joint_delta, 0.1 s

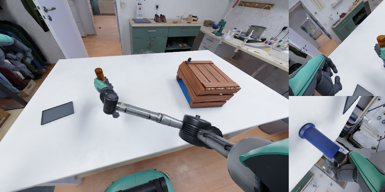R joints 51 11 -64 95 -28 -59 -24, 622 52 896, 90 -41 -12, 40 91 -14, 0, tips 34 65 102, 20 39 66, 5 38 66, -9 34 62, -22 32 59. L joints 60 66 -23 110 70 -77 15, 559 305 1046, 17 -5 -98, -95 26 -18, 1, tips 17 -35 107, 18 -59 108, 7 -43 74, -10 -40 66, -21 -39 59. Torso joints 199. Base. Head -14 37. Camera 162 -20 1244, 65 -19 -74, -23 -97 4

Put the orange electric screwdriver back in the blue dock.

R498500500497500503502500t500500500i501508490m499510493r499510492l500509489 L500500500501500500500501t500500500i500500500m500500500r500500500l500500500 B500500500
